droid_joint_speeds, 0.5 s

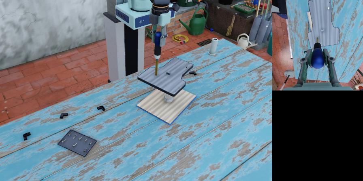R joints 29 107 120 120 1 -108 -129, 635 -321 377, 0 1 -100, 99 17 0, 34. Torso joints 665. Base. Camera 1346 -913 878, -63 43 -65, 56 83 0

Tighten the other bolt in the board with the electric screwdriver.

[-0.07, 0.04, -0.002, -0.002, 0.00, -0.04, 0.07, 0.75, 0.000, 0.000, 0.000, 0.000]
